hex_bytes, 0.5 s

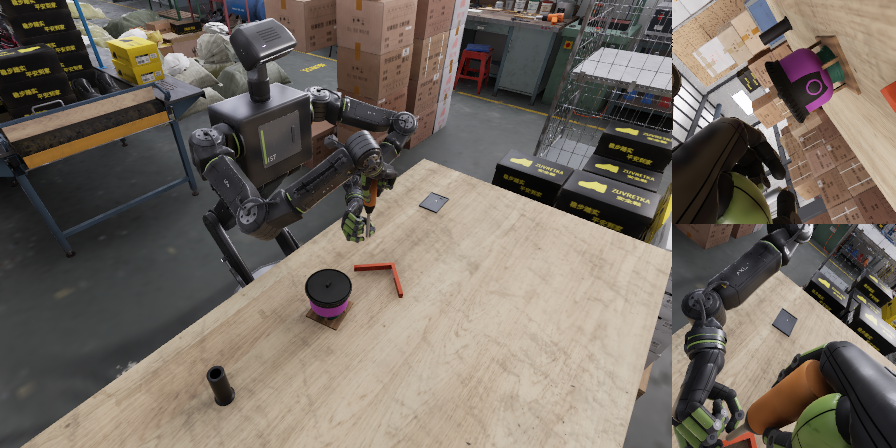R 93 585 831, -6 100 5, 59 0 81, 27, tips 15 27 124, 24 71 126, 7 67 125, -10 43 56, -22 42 51. L 90 743 827, 60 14 -78, 79 2 61, 4, tips 17 -33 106, 18 -60 108, 7 -43 74, -10 -40 66, -22 -39 59. Base. Camera 884, -1 64 77, 100 1 0

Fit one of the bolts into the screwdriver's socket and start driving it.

81B80B7D4800800800E02800800800800800800800800800800800800800800800800800800800800800F75800800800800800800800800800800800800800800800800800800
